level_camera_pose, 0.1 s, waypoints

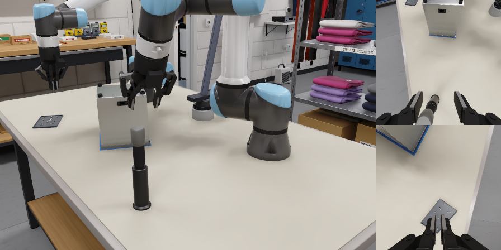R -528 328 1348, -3 100 5, -70 2 -71, 8. L -110 248 841, -21 90 38, 93 6 37, 55. Camera 1275, 0 35 94, 100 0 0
R368582587497600505430502429008 L473562460479590538593506537055

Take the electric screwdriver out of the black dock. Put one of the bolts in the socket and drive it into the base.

R363593591496600505437502422009 L471564453489598519594503534055
